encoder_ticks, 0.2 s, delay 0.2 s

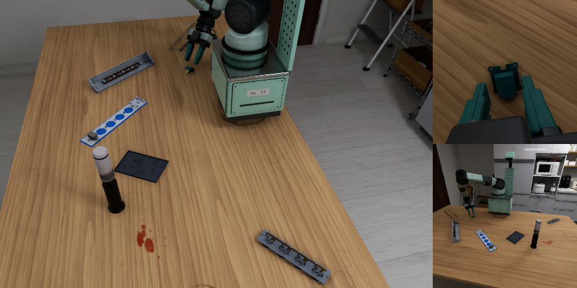R joints 44 74 -47 118 -99 -83 -17, 144 -312 52, 46 46 -76, 71 -70 0, 39. Camera 345 1025 859, -17 -70 -70, -98 22 2
2549,2895,1516,3394,919,1102,1855,39

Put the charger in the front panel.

2549,2898,1519,3391,924,1106,1855,39
